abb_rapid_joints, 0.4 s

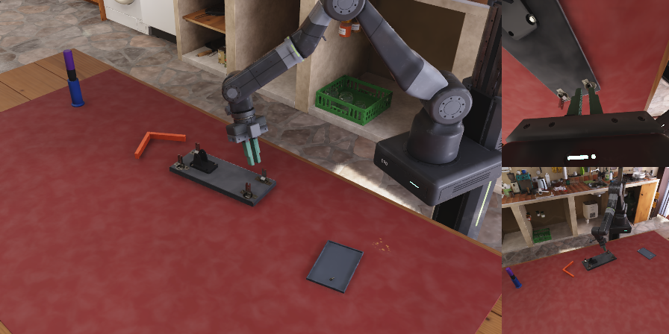R joints 25 54 71 19 67 -131, 543 -223 76, -4 35 -94, -99 -12 0, 12. Torso joints 438. Base. Camera 1177 883 971, -40 -71 -59, -87 49 0
MoveAbsJ [25.2,53.9,71.1,18.6,67.3,-131.2], vmax, fine, tool0;
g_MoveTo 12.2;
Set_torso [437.7];
Set_base [0.0,0.0,0.0];

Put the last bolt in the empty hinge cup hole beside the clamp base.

MoveAbsJ [24.6,53.6,71.7,18.6,66.6,-129.6], vmax, fine, tool0;
Set_base [-0.1,0.1,0.0];
